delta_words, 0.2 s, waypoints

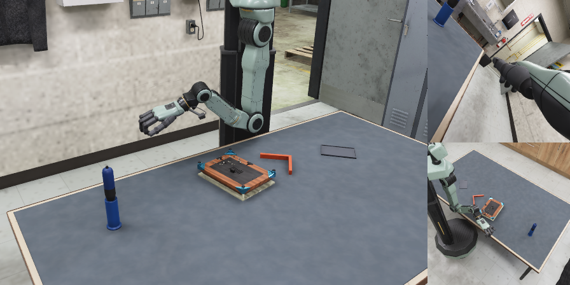R -233 728 1529, -41 91 4, -83 -35 -44, 0, tips 79 114 96, 30 97 125, 6 101 133, -17 95 126. Base. Camera 836, 0 44 90, 100 -1 0

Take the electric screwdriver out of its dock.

R left 10 up 10 near 90 tipaway 5 ccw 13 tipleft 11t500500500i500500501m500500500r500500500 B500500500
